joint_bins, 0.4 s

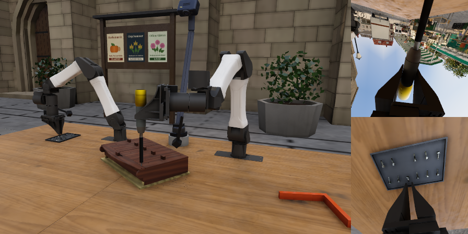R joints -78 24 96 57 90 11, 140 -625 26, 0 -3 -100, 100 2 0, 11. L joints 13 8 119 -38 35 0, 475 57 227, 37 -93 1, 93 37 1, 29. Camera 1119 433 368, -91 -37 -19, -38 93 1

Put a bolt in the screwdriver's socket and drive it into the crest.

128 129 128 131 128 128 37 128 128 128 128 128 128 83
